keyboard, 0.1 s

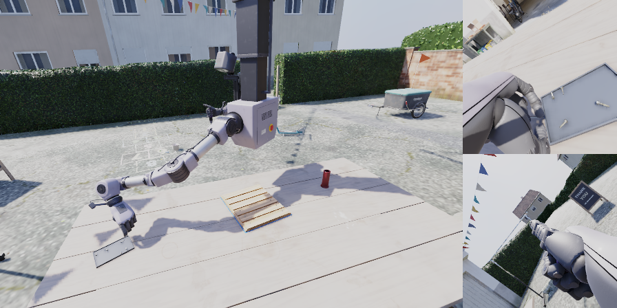R -219 387 1721, -35 -4 -94, -93 -6 35, 0, tips 65 95 80, 21 35 64, 5 31 59, -11 29 55, -27 39 68. L -513 693 721, 0 100 0, -75 0 66, 2, tips 15 -34 108, 22 -58 109, 5 -43 74, -11 -40 66, -27 -38 59. Base. Camera 734, -2 41 91, 100 5 0

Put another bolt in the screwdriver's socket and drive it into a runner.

L> a3 f7 s6
